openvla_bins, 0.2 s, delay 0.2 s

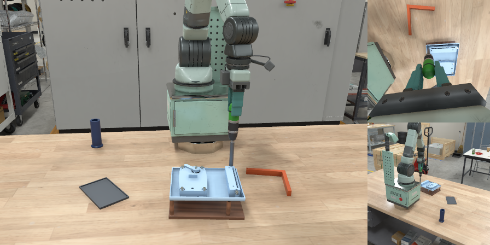R 148 -38 977, -2 93 36, 12 35 -93, 31. Camera 573, 1 -94 -35

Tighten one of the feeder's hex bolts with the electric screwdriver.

128 128 128 128 128 128 1
